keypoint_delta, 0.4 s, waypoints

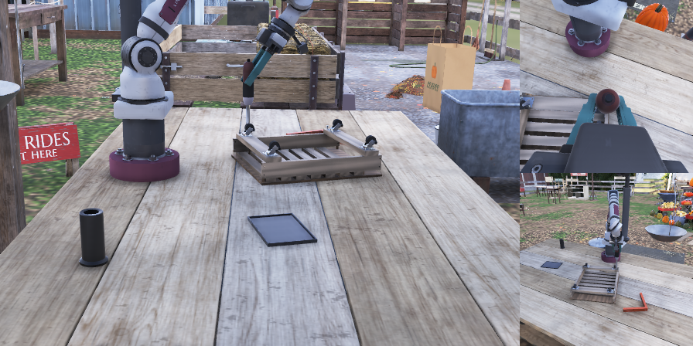R -27 264 1764, -55 82 -16, -28 0 96, 29. Camera 475, 1 28 96, 100 -2 0

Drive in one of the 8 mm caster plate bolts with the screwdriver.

R503499500491499528508499472
